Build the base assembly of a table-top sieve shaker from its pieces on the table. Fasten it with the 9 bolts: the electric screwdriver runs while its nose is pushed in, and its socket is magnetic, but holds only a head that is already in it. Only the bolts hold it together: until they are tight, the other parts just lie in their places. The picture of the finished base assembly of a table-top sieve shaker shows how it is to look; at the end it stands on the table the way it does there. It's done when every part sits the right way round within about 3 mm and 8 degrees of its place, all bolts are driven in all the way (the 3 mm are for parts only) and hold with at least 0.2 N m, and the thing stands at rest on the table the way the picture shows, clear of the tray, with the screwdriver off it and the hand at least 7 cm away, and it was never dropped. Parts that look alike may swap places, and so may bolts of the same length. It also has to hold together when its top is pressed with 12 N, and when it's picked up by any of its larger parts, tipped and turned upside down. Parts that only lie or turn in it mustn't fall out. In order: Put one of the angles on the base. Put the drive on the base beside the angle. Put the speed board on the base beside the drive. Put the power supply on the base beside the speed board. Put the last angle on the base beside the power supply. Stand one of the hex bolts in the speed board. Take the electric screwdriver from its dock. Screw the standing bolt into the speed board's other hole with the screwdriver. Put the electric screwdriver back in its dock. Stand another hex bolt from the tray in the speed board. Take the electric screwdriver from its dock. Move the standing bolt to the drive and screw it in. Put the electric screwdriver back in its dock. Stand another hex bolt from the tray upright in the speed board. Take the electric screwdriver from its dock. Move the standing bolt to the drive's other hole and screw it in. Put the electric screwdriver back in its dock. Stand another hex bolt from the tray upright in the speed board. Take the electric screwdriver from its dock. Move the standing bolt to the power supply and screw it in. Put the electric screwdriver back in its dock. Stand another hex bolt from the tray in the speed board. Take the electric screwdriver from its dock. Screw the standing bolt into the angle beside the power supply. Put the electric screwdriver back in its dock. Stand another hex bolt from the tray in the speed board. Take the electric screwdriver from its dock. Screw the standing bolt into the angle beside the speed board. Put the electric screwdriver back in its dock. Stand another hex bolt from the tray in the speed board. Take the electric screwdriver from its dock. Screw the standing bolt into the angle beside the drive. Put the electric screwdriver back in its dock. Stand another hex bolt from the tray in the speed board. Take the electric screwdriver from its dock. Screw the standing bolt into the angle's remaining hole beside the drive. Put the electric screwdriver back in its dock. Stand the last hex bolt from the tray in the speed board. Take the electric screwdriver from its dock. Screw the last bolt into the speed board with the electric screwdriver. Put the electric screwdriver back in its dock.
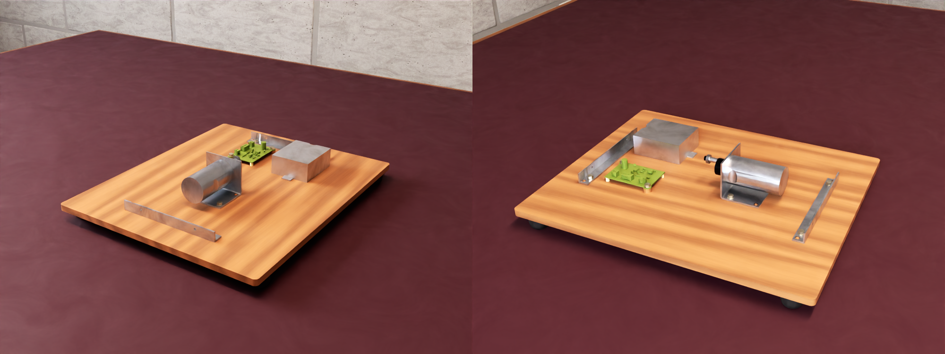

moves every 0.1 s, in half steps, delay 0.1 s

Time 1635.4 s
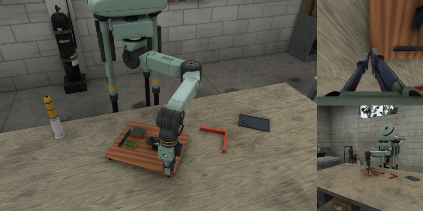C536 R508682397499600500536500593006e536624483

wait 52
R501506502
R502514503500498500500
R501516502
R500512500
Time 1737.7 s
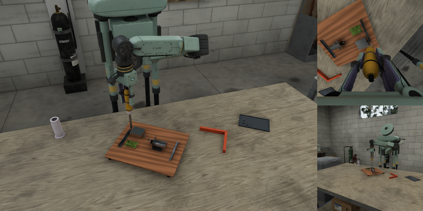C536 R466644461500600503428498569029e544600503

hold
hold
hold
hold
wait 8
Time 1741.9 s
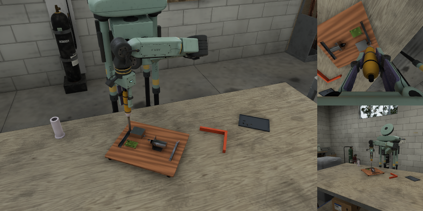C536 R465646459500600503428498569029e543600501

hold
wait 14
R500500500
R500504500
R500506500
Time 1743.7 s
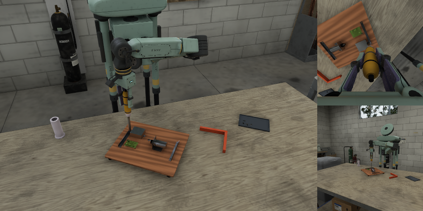C536 R465646459500600503428498569029e543601501

R500504500
R500504500
R500504500
hold
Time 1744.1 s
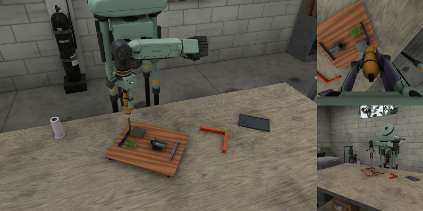C536 R465648459499600503428498569029e543601501

hold
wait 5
R500502500
R500506500
R500508500
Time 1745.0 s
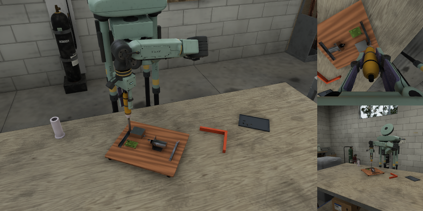C536 R465648459499600503428498569029e543601501

R500510500
R500510500
R500510500
R500510500
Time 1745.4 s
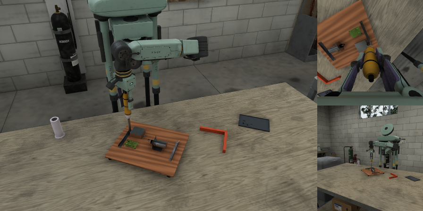C536 R465649459500600503428498569029e543602501

hold
R502510499
R501510502
hold
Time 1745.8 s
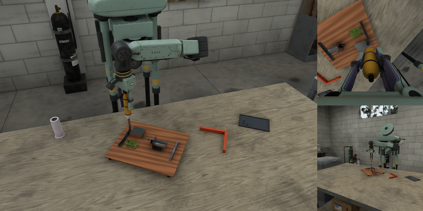C536 R465649460499600502428498569029e543602501

hold
hold
R500510500
R500512500
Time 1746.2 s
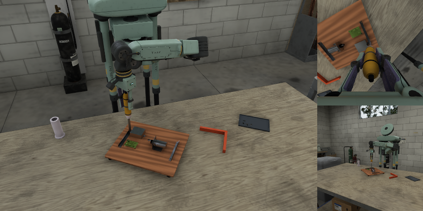C536 R465649460499600502428498569029e544602501

hold
R502514499
hold
R500514500
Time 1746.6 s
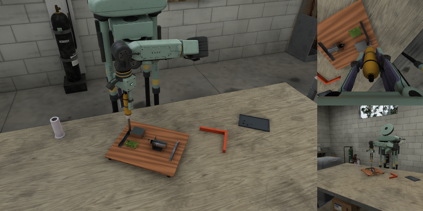C536 R465649460499600502428498569029e544602501

R499514498
hold
hold
R500514500
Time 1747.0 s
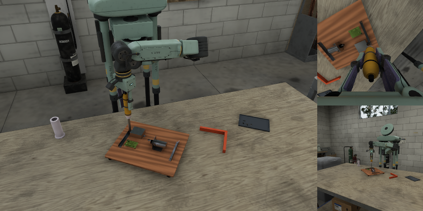C536 R465649459500600503428498569029e543602500

hold
hold
hold
R501514497
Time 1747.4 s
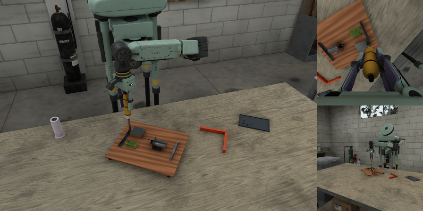C536 R465649460500600502428498569029e543602500

hold
hold
hold
hold
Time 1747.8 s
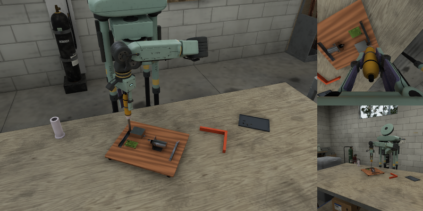C536 R465650459500600503428498569029e543602500

R500512500
hold
hold
hold
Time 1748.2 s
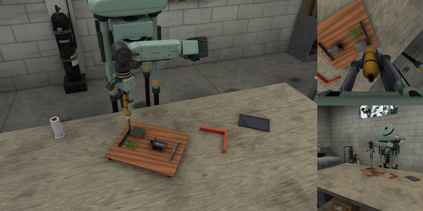C536 R465650459500600503427498569029e543602500

hold
hold
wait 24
R502510499
R502506499
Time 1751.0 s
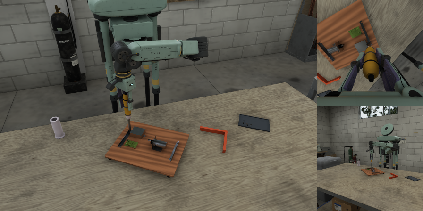C536 R465650459500600503428498569029e543602500

R501500497
R500492500
R500484500
R498474501
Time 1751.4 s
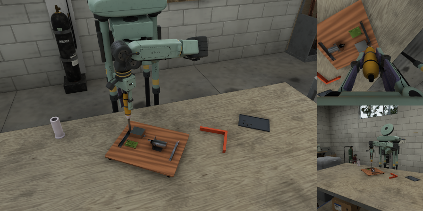C536 R465647459499600503428498569029e543601501

R493460499
R486454499
R473448497
R456450500
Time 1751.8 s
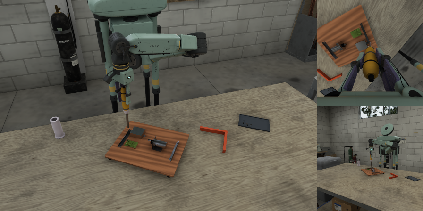C536 R460637459500600503428498569029e540596499

R436458500
R415470500
R403480500e434488427
R394486500e425496421
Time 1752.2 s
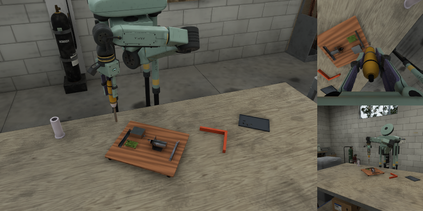C536 R445631459500600503428498569029e527589488

R392490499e416500426
R396490499e413504432
R398488498
R400486497e409486457
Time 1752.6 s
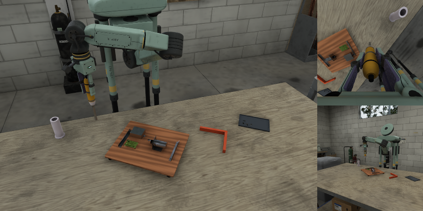C536 R421629459500600503428498569029e508588473

R396484499e402504452
R393484501e396508455
R395488505
R399488504
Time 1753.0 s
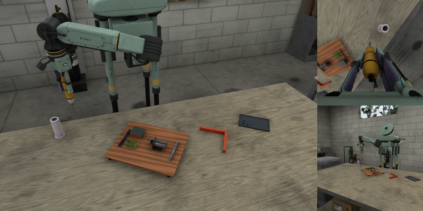C536 R399626460500600503428498569029e486588465

R405494503
R421510499
R442530499
R461548497
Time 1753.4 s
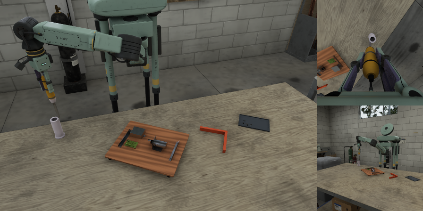C536 R381629461500600503428498569029e469587464

R481562495
R495570496
R504568500
R504558502
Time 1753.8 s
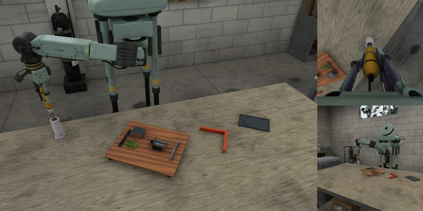C536 R378643460500600503428498569029e468593461

R503548501
R500534500
R500524500
R500518500
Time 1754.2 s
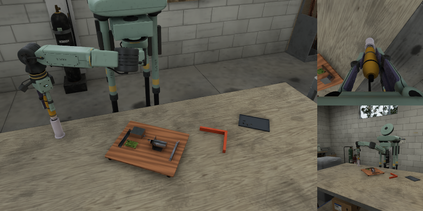C536 R379652461500600503428498569029e469597460

R500510500
hold
R502500499
hold
hold
